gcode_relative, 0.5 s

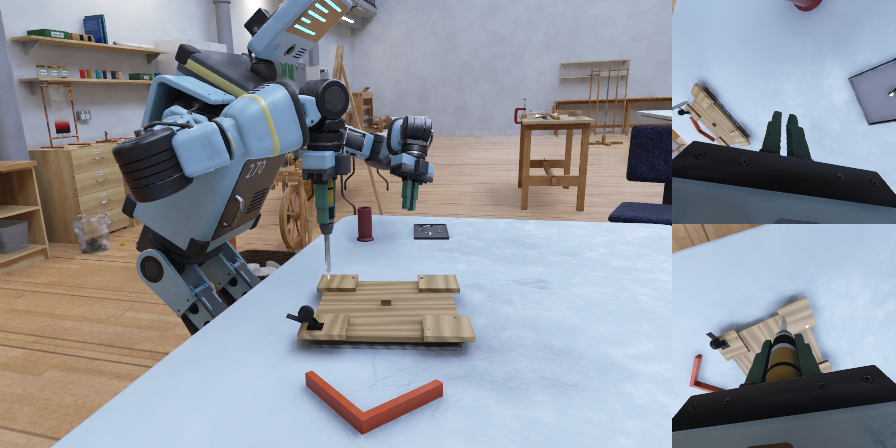R 396 -343 175, -2 0 -100, 1 100 0, 30. L 486 49 111, -2 -48 -88, 62 68 -39, 9. Base. Camera 694 -1209 385, -30 92 -24, 95 30 -4

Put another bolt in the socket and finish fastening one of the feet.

T1 G91 G1 X0.0 Y0.0 Z0.0 A0.0 B0.0 C0.0 S0.5
T2 G91 G1 X5.1 Y36.6 Z-13.0 A14.1 B-15.3 C-46.8 S9.5
